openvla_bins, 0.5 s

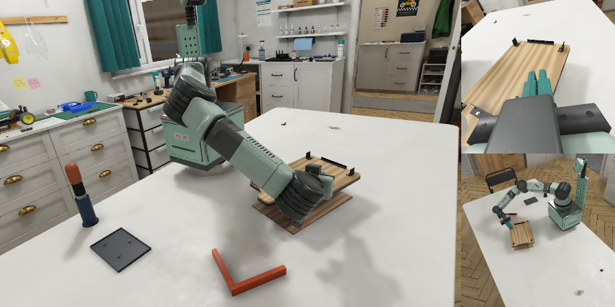R 235 64 745, 46 -9 89, 89 12 -44, 6. Camera 517, -8 -91 -41

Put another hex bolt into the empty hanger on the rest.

144 106 144 98 170 174 0
